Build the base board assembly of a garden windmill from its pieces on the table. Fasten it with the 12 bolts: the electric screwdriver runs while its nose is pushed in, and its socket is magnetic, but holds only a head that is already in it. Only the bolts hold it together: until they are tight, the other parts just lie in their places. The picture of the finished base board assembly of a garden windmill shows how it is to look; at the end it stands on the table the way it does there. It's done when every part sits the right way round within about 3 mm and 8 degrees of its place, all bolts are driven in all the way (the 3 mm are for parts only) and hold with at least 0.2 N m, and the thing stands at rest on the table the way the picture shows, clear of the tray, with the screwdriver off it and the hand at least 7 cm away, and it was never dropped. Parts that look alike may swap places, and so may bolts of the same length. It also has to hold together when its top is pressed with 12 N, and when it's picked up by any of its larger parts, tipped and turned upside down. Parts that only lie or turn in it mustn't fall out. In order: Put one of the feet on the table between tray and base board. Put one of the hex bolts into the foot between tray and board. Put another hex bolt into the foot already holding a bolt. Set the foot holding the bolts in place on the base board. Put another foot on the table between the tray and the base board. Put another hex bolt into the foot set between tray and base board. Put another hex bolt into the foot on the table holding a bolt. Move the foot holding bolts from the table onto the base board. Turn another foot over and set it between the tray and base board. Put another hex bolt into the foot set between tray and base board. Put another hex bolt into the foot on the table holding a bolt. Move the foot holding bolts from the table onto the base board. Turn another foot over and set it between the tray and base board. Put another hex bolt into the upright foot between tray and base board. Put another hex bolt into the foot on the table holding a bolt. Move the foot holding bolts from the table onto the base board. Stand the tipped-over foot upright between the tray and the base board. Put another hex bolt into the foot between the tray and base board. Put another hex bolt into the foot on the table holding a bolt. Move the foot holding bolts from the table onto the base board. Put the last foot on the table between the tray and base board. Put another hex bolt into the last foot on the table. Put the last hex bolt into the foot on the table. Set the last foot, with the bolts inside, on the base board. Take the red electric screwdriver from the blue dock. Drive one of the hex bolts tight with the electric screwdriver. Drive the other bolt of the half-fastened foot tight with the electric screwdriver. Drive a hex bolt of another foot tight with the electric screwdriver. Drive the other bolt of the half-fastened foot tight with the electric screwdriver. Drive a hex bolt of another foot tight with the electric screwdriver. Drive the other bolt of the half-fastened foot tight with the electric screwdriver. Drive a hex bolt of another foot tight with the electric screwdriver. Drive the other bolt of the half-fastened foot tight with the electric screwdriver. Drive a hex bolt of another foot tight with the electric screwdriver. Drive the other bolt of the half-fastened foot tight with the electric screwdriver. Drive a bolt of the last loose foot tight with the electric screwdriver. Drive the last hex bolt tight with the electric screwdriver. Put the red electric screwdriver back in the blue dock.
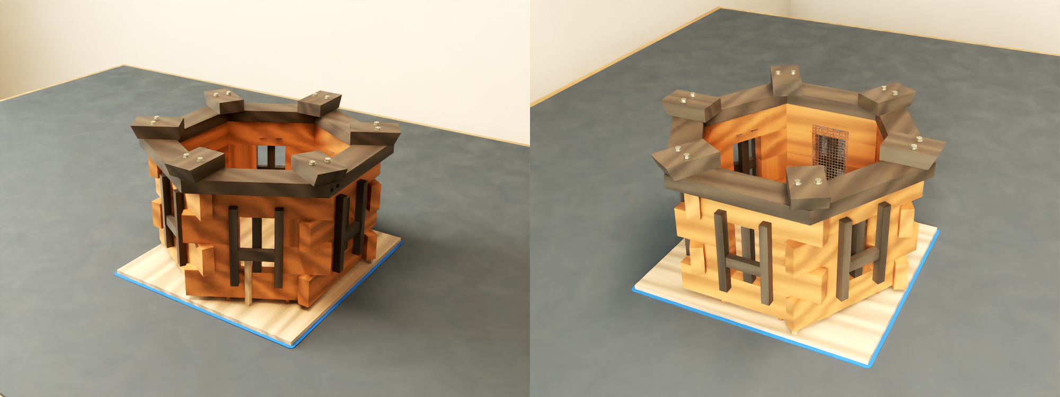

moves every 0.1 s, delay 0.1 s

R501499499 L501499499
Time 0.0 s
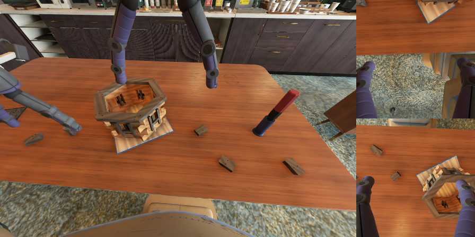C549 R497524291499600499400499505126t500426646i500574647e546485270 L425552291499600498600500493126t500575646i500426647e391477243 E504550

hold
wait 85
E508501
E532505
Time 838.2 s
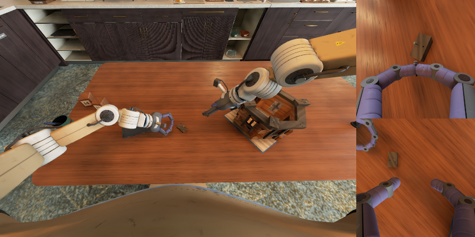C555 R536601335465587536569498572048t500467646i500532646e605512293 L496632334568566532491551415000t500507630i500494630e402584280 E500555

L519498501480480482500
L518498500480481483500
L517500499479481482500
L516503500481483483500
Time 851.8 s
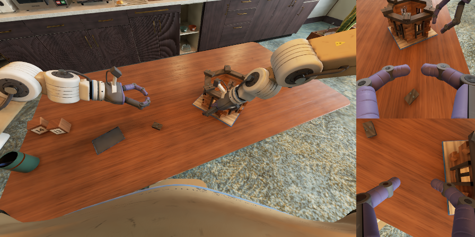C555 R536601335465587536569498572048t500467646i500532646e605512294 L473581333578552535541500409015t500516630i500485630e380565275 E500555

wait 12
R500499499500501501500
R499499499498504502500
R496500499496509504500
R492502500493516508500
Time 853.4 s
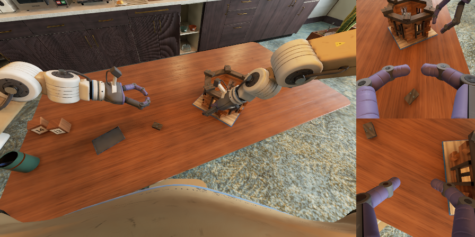C555 R535601335465587536572500570048t500467646i500532646e605513294 L473581333578552535541500409015t500516630i500485630e380565275 E500555

R490503500491522511500
R489503501489527513500
R489504500488528513500
R489505500488528514500
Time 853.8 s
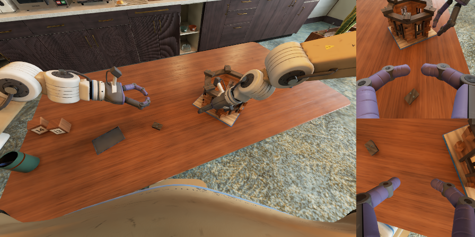C555 R531603337463586535589521541048t500467646i500532646e604517296 L473581333578552535541500409015t500516630i500485630e380565275 E500555

R488504500488528514500
R488504500487528514500
R488505499486528514500e494510505
R488504500486528514500
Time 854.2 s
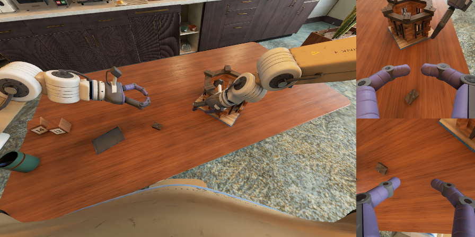C555 R527605337460585535590543498048t500467646i500532646e602522298 L473581333578552535541500409015t500516630i500485630e380565275 E500555

R488504500487528514500
R488504499486527513500
R489504499486527513500
R488504499485527514500
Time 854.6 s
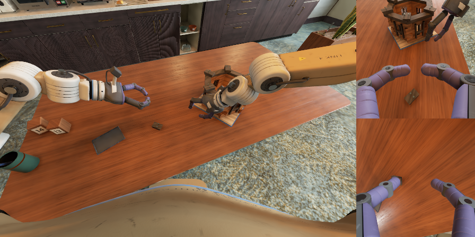C555 R523608337458584534572554455048t500467646i500532646e600527300 L473581333578552535541500409015t500516630i500485630e380565275 E500555

R489504499486527514500
R489504499485527514500
R489503500485527513500
R489503500484526513500
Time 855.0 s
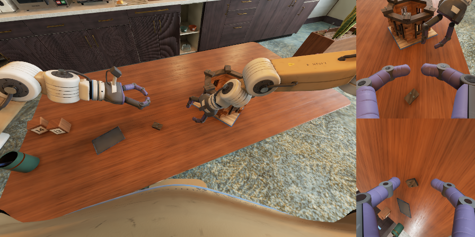C555 R518611337454583533536551422048t500467646i500532646e599533301 L473581333578552535541500409015t500516630i500485630e380565275 E500555

R489504499484526513500e495512502
R489504499484526514500
R489504499484527514500
R489505498484527513500
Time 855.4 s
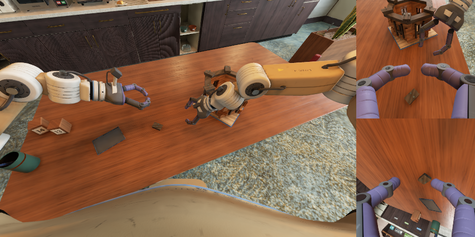C555 R513614337451581532495533406048t500467646i500532646e597540301 L473582333578552535541500409015t500516630i500485630e380566275 E500555

R489504499484526513500
R489504499483526513500
R490504499483525513500
R489504498482526513500e494513501
